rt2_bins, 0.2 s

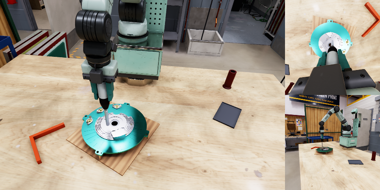R 465 -58 223, -1 0 -100, -2 -100 0, 35. Camera 916 107 600, -78 -6 -62, -11 99 3

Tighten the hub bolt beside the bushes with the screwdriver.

0 118 109 129 128 128 128 255
